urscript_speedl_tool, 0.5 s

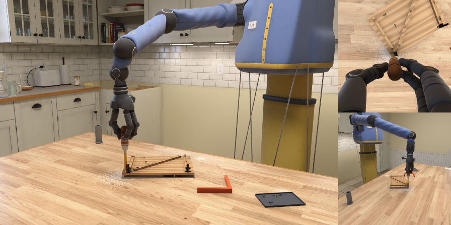R -189 335 1242, 5 100 0, 82 -4 -57, 18, tips 0 -24 175, 15 18 177, -15 13 176. Base. Camera 523, 0 19 98, 100 0 0

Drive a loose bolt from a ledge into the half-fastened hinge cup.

speedl(in_tool([-0.001, 0.002, -0.005, 0.00, 0.00, 0.00]), a=5)
rq_move(250)
set_thumb([0.000, 0.000, 0.000])
set_index([0.000, 0.000, 0.000])
set_middle([0.000, 0.000, 0.000])
set_base([0.000, 0.000, 0.000])
